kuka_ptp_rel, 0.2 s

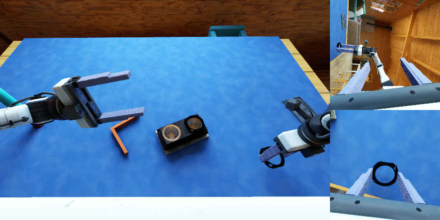R joints 64 83 -94 121 -110 66 30, 318 -377 61, 0 0 -100, 21 -98 0, 72. L joints 58 63 -92 105 15 57 -25, 381 75 313, 1 -97 24, 32 23 92, 91. Torso joints 409. Base. Head 0 56. Camera 141 0 605, 56 0 -83, 0 -100 0

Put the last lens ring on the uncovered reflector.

R: PTP_REL {A1 2.44, A2 -0.08, A3 2.86, A4 3.34, A5 2.24, A6 4.92, A7 1.67}
R: GRIP(67.2)
L: PTP_REL {A1 4.44, A2 4.40, A3 -0.70, A4 2.44, A5 -10.76, A6 -4.98, A7 -1.13}
